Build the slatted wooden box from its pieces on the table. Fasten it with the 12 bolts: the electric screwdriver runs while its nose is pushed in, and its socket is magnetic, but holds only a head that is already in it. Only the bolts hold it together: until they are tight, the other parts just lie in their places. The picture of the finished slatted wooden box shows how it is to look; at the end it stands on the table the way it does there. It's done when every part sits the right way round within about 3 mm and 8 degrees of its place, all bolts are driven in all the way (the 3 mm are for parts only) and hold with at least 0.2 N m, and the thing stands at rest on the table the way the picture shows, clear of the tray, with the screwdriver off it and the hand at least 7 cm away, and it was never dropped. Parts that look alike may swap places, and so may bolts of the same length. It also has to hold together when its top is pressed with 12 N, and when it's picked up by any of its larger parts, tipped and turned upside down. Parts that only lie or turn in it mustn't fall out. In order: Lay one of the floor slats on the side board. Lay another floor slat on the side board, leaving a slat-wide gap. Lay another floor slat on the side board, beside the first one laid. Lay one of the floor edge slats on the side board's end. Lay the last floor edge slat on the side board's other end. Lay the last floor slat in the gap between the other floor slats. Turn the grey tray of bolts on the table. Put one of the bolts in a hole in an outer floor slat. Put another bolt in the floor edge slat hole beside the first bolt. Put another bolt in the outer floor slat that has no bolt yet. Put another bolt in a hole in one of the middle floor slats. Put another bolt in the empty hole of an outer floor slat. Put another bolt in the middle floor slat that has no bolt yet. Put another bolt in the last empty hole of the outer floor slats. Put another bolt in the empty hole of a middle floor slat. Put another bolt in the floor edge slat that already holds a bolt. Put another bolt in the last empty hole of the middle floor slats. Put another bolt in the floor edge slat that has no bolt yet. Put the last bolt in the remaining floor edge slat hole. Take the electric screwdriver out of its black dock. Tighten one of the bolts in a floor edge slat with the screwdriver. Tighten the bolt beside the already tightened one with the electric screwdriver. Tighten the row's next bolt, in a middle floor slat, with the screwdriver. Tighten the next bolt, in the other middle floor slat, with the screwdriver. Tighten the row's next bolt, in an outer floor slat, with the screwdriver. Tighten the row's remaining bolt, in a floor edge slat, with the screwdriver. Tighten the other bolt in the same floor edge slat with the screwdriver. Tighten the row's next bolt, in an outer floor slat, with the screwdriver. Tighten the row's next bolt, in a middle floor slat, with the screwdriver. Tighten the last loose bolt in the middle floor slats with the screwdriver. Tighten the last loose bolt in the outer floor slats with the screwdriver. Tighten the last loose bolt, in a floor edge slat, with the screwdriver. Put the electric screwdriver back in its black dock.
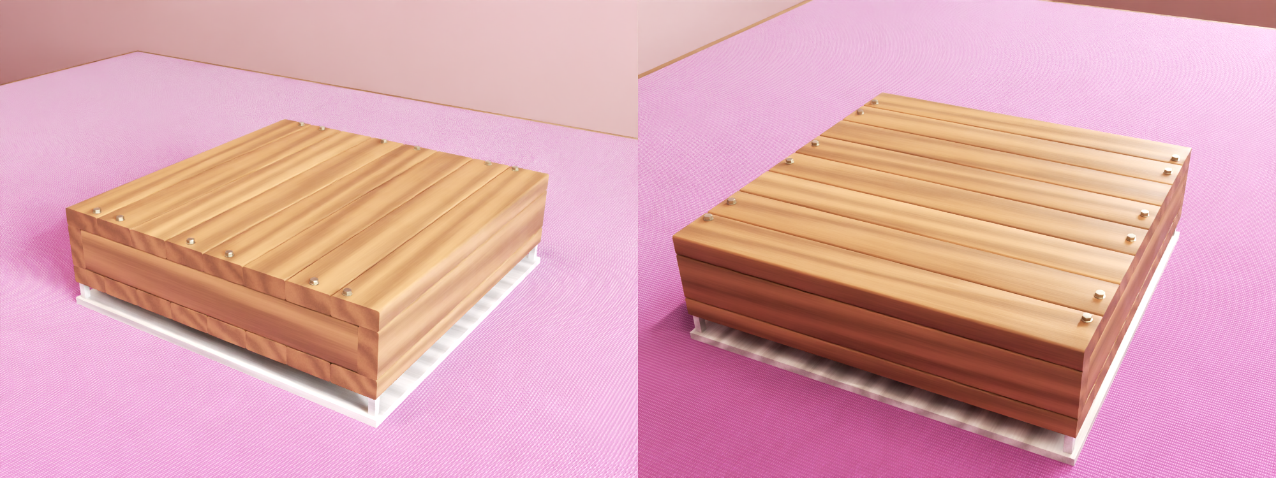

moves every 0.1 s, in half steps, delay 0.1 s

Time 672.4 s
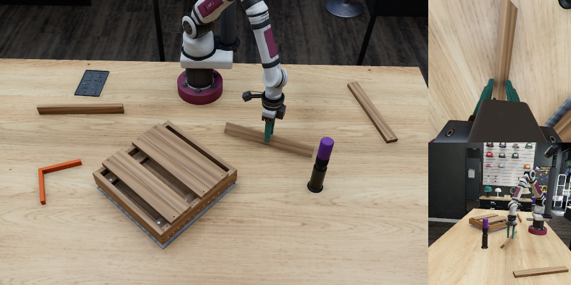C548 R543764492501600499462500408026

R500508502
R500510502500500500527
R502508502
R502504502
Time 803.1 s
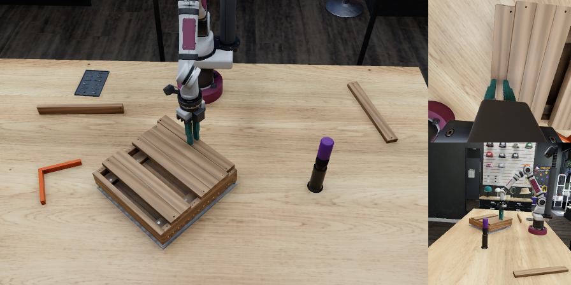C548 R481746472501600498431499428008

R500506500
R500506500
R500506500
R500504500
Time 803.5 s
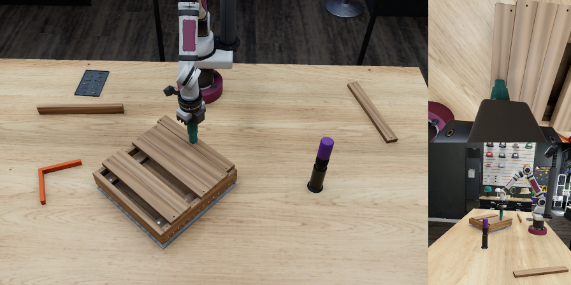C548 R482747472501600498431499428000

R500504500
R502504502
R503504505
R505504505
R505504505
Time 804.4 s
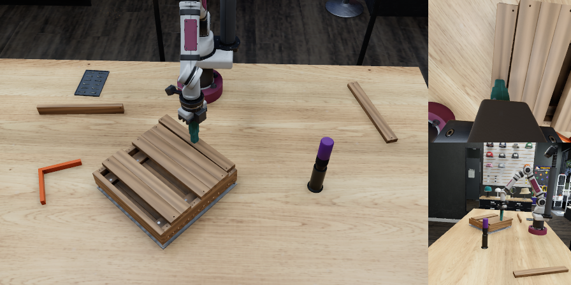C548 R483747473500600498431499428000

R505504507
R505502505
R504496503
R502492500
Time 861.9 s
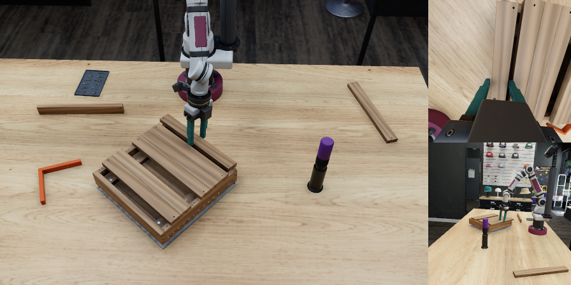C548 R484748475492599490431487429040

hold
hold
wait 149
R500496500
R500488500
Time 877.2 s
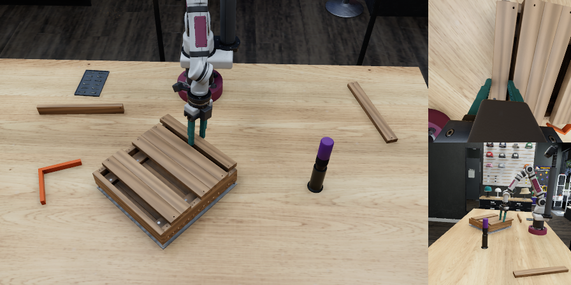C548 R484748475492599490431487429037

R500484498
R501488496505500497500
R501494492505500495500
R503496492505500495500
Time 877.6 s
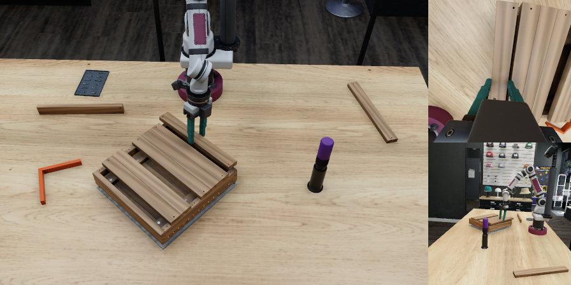C548 R484746474493599492431490429037

R503496492505500495500
R501494492505500493500
R501494492505500493500
R501494492505498495500
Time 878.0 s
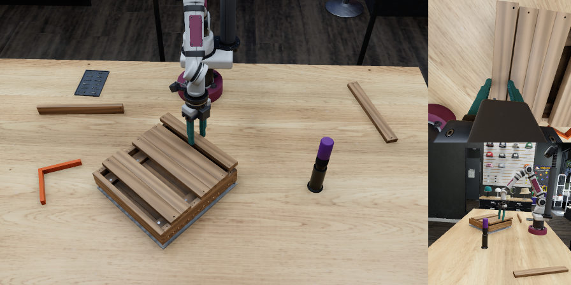C548 R484745473498600496430496428037

R501496494505500497500
R500498498502500498500
hold
hold
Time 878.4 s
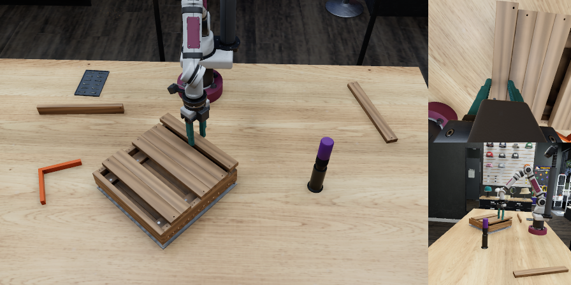C548 R484744472500600499431499428037

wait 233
R500500498
R500506498
R498510500
R496510499
R496508497
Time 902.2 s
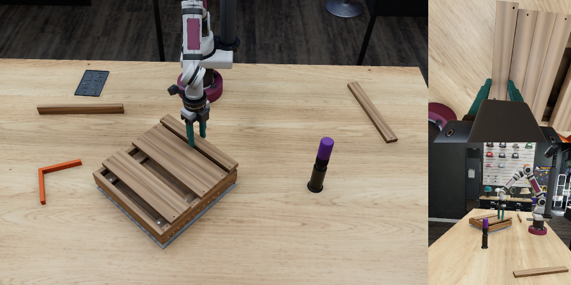C548 R484745471500600499431499428037

R498506498
R500504498
R500502500
hold
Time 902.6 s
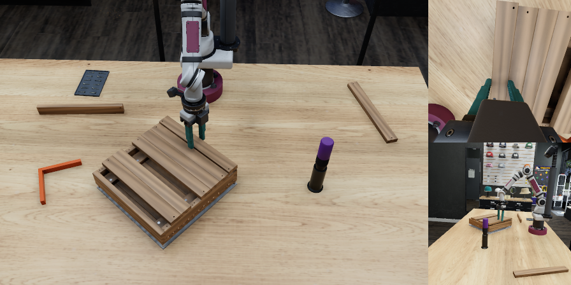C548 R484747471500600499431499428037

R500500500
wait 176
R500500500500500500515
R500500500500500500506
hold
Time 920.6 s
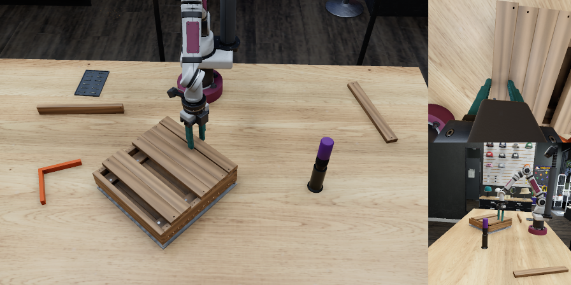C548 R484747471500600499431499428042

hold
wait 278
R500498500
R500484500
R495470503500502500500
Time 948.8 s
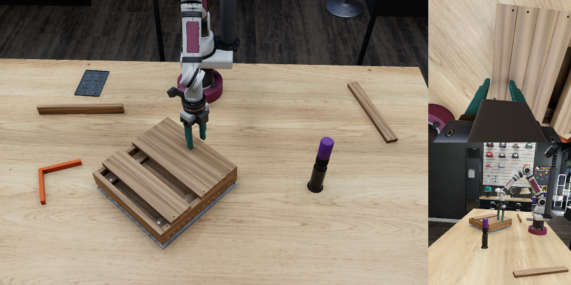C548 R484747471500600499431499428043

R476458512502514498500
R455452525502528498503
R435458535504542501500
R419470543504552501495
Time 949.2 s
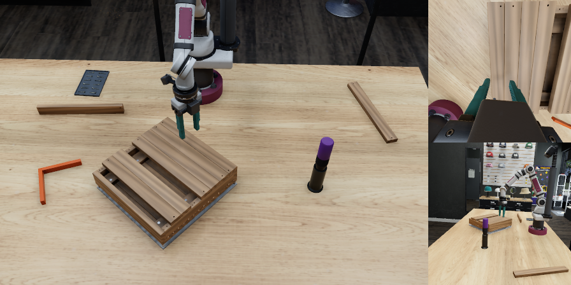C548 R477737475501600499421500439046

R414482550504556501500
R412488551506558501489
R410492551506558501500
R410496549506556501486
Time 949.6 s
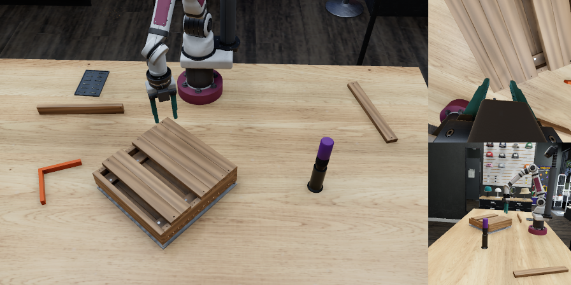C548 R459733485502600501403502476043

R410500549506558501500
R408504549506558501497
R410506549506558501500
R412508551506558501497
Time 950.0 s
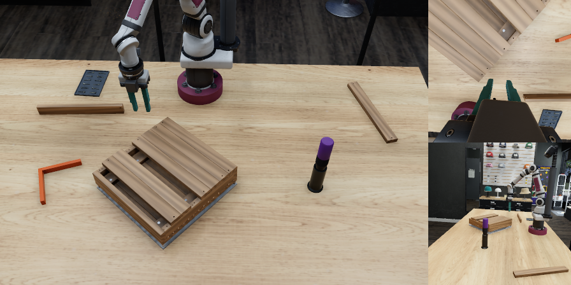C548 R439733495504600502402504519029

R412510551506556501500
R412514549506556501500
R412516549506556501500
R412518549506556501500
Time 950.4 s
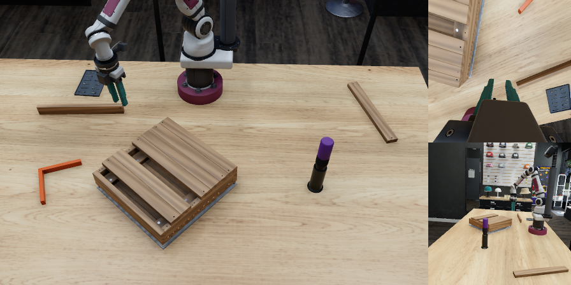C548 R421736506507600503418504557026

R412520549506556501500
R414522550506556501500
R414526548504556501500
R414530548504556501500
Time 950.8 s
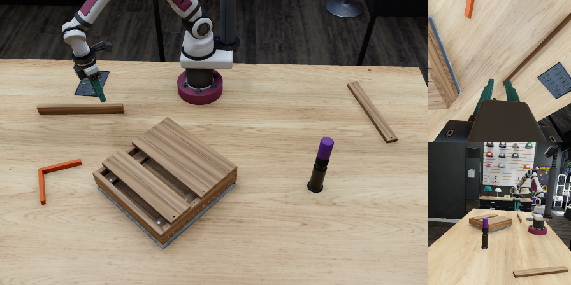C548 R402740516510599502449503586026

R416534548506554501500
R419540547506552501500
R430546538504544501500
R444550531502536500500
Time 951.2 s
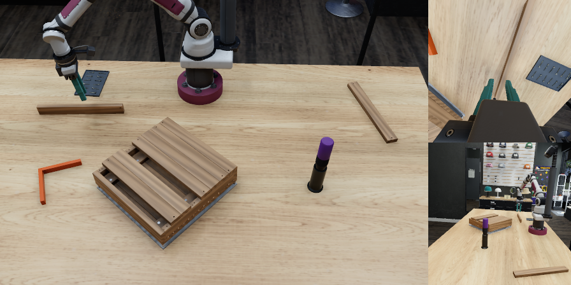C548 R385748526512599501485501599026

R464544520502522502500
R480534509502512502500
R492518501
R498506500
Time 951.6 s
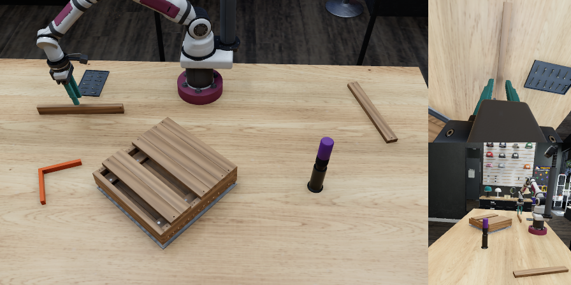C548 R378756529512599500500500600026

hold
hold
hold
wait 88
R500510500
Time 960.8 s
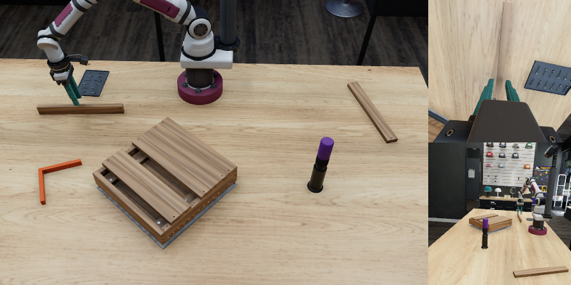C548 R378756529512599500500500600026

R500524500
R502532502
R501534504
R501524508
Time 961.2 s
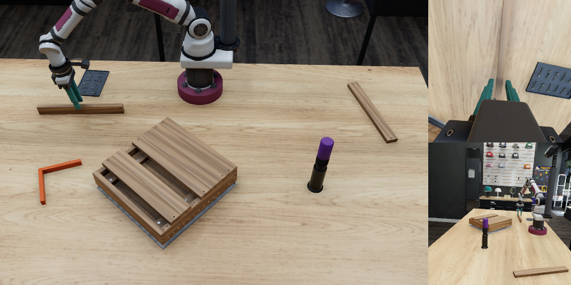C548 R378761530512599501500499600026

R498508514
R499500516
R499498518500500500504
R500502514
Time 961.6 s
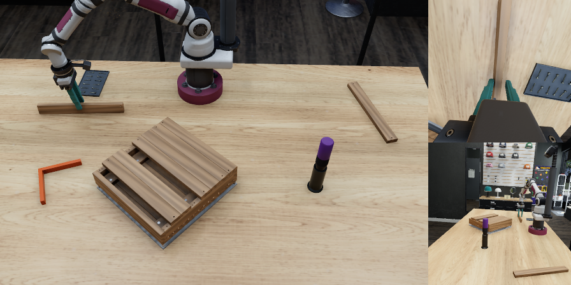C548 R378763533512599500500500600026

R501506508500500500511
R501508504
R499508504500500500507
R500508502
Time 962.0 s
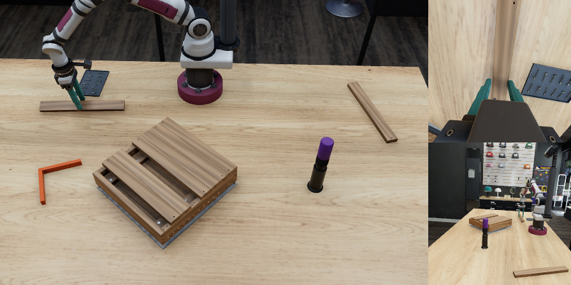C548 R378765534512599500500500600043

R500508502500500500509
R500508502
R500506502
R500502502
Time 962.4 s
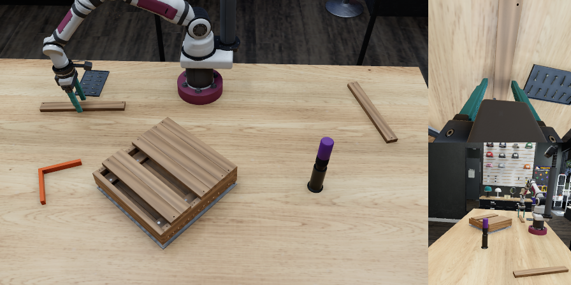C548 R378766535512599500500500600053

hold
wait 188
R500502502
R501504504
R501506506
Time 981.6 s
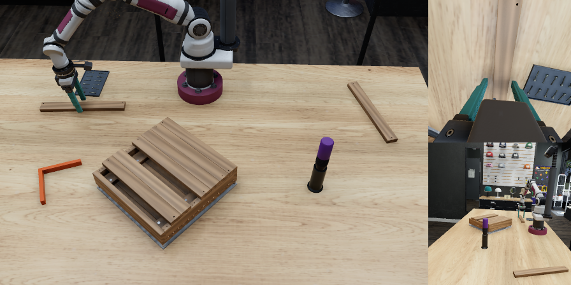C548 R378767535512599500500500600053

hold
hold
R500500500500500502460
R500500500500500502460
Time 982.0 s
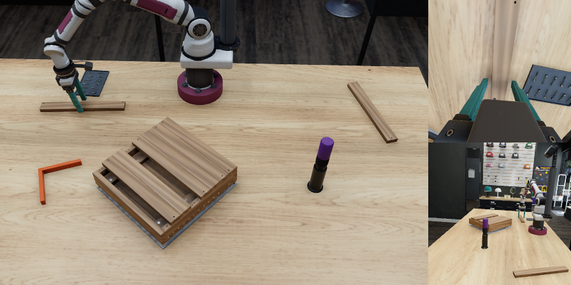C548 R378767536512599500500500600053

R500500500500500500460
R500500500500500498460
R500500500500500500490
R500500500500500500490
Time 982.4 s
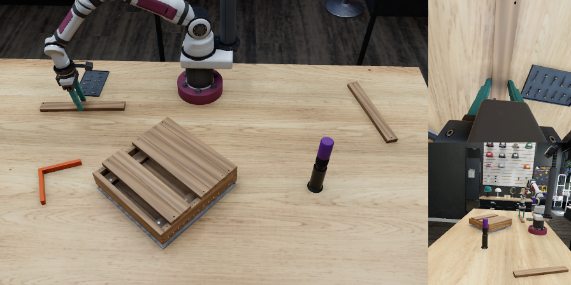C548 R378767536512599500500500600037

R500500500500500500490
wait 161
R500498500
R500486498
R503468496
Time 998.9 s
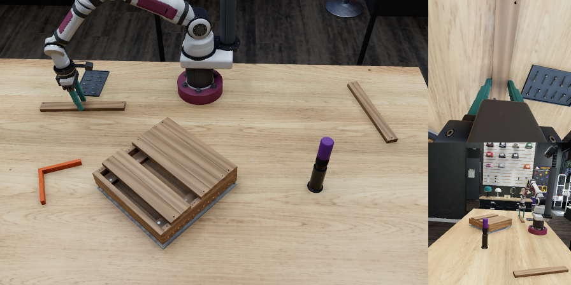C548 R378767536511599500500500600037

R506444491
R512426480502504500500
R521424459502510500500
R531430440502512500500
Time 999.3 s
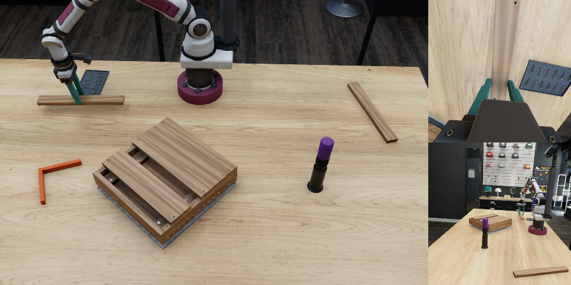C548 R379756534511599501501499600037

R539440430502514500500
R542448422500516500500
R543456416500518500500
R542464414500518502500
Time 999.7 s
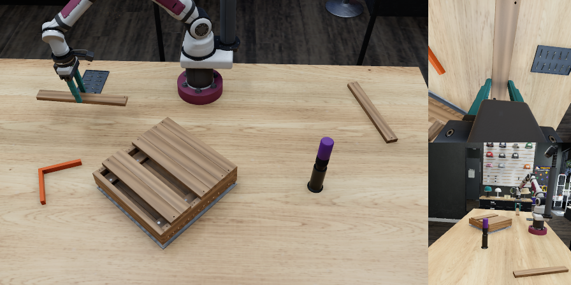C548 R387743519509600501512498599037

R542470412500518502500
R544474410498518502500
R545476408498520502500
R545478408498520500500
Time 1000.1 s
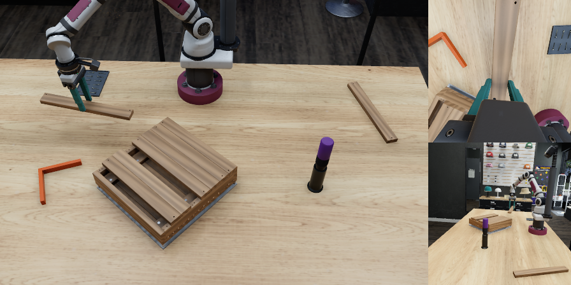C548 R396736500507600501525498597037

R545482406498518500500
R543486406498518500500
R543490406496518499500
R543494404496518499500
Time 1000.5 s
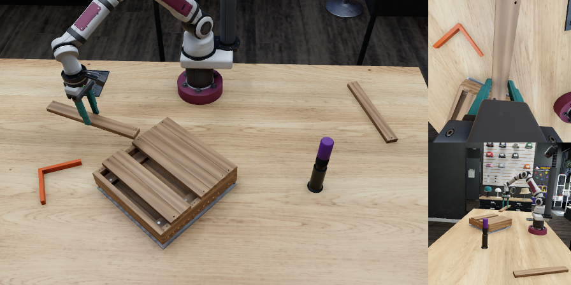C548 R405732481506600500538498592037

R545496404496518499500
R547498405496518499500
R547500407496518499500
R549504407496518499500
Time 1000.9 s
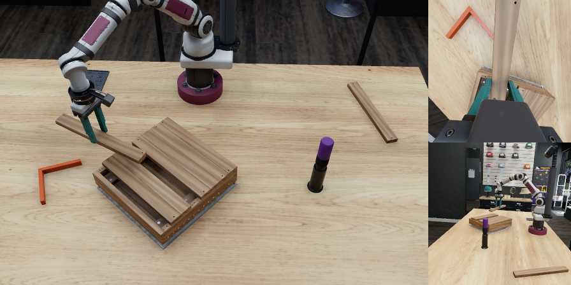C548 R415731461506600497551499586037

R551508407496516499500
R550512409494516497500
R552518410494516497500
R552522414496514497500
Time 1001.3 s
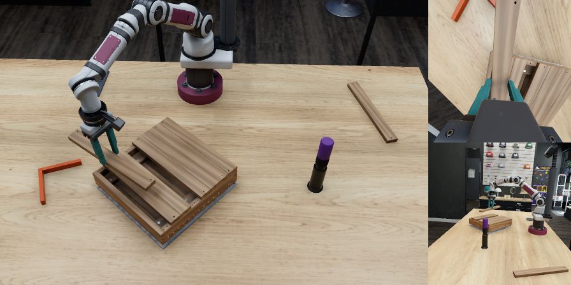C548 R425732441506600495561500579037

R546530423496514497500
R540536434496512497500
R526536456
R512530478496502499500
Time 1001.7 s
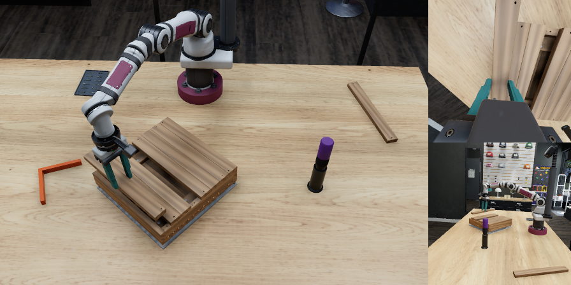C548 R435738425508600494569500573037

R503518492
hold
hold
hold
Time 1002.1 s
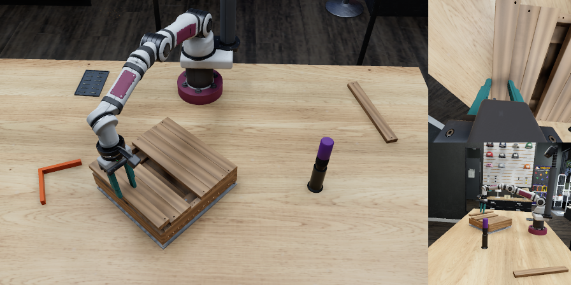C548 R437742422508599492569501572037

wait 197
R500504500
R502510500502500500500
R502514500
R500514500
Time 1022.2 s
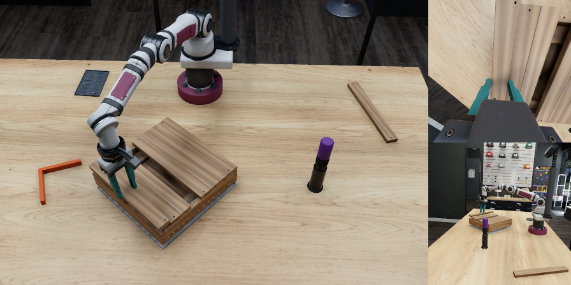C548 R437744422508599493569500572037

R500510500
R502506502
hold
R502502502
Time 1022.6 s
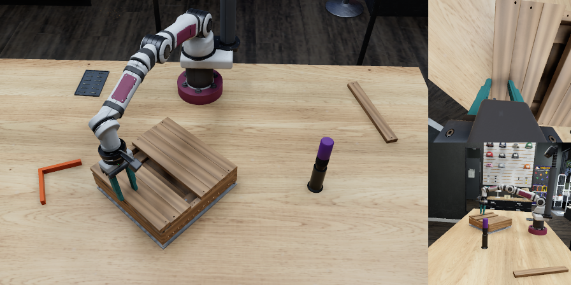C548 R437746423508599493570500572037

hold
R502504500
hold
R500502500
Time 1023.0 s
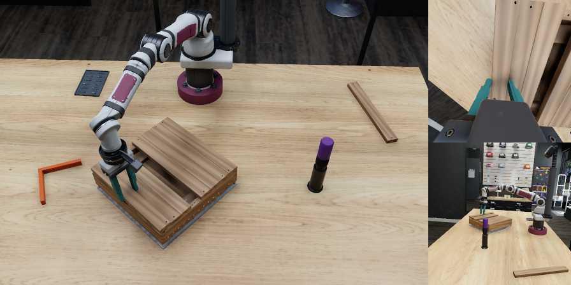C548 R437747423507599492570500572037

hold
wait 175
R500500500500500500514
R500500500500500500506
hold
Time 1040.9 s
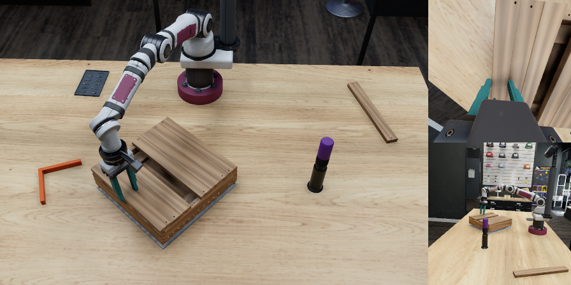C548 R437747423508599493570500572037

hold
hold
hold
hold
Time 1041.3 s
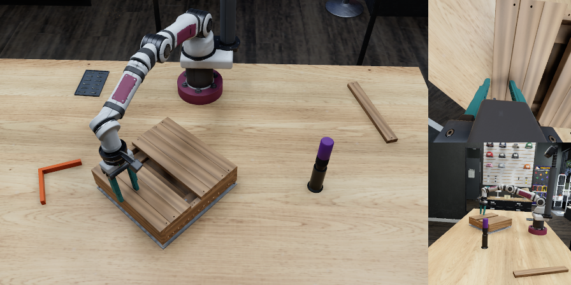C548 R437747423508599493570500572043

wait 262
R502492500
R502476502
R515464507500498500500
R537462519498494500500
R560466531498492500500
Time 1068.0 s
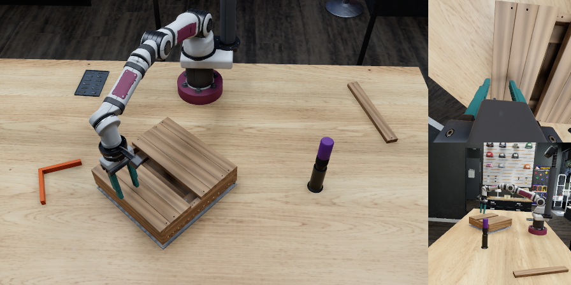C548 R439743423508599492569500572043

R576472540498490498500
R589480546498486498505
R595486549498486498500
R595490549500486498500
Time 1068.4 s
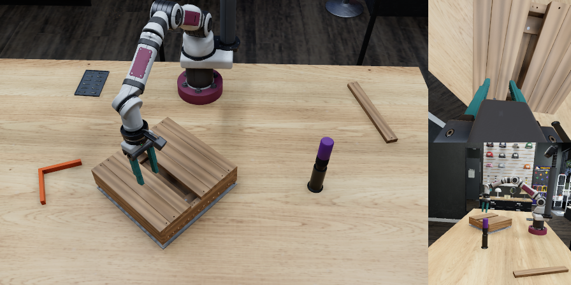C548 R454736431509599490563502578044

R595492549500486498500
R597494550499486496504
R597498550499486496500
R595500549499486496504
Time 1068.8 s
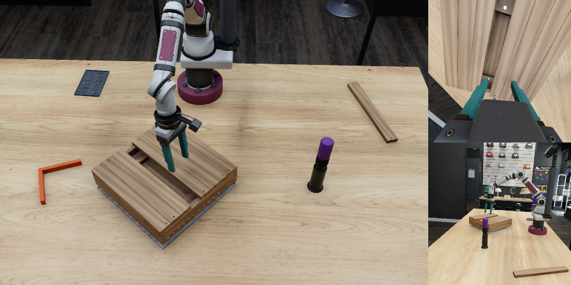C548 R475735441510599489555504584052

R595500549499486496500
R595500549499486496503
R595502549501486496500
R595502549501486494504
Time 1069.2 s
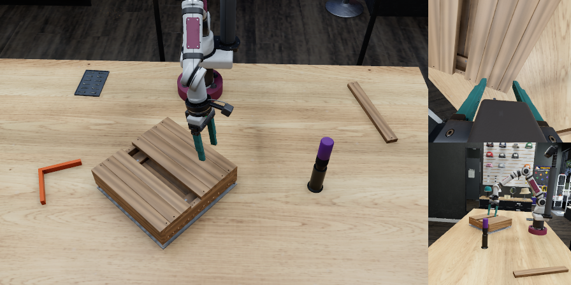C548 R496735452513598488546505589059

R597504550499486494500
R597506550499486494504
R597504548499486494500
R597504548499486494503
